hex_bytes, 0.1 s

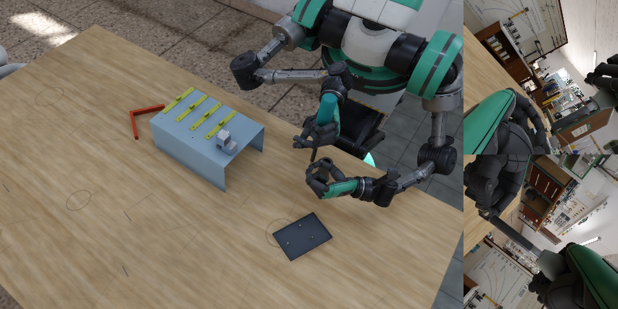R 152 678 570, -88 11 -46, 47 14 -87, 0, tips 15 52 120, 23 44 123, 5 36 118, -10 39 72, -22 37 69. L 199 803 602, -71 -22 67, 68 0 73, 0, tips 18 -39 106, 19 -52 108, 6 -44 67, -10 -41 60, -21 -41 54. Base. Camera 1013, -1 78 62, 100 1 0

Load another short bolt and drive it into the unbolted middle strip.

8057D38018AB81E821FFF800800800800800800800800800800800800800800800800800800800800800FFF800800800800800800800800800800800800800800800800800800
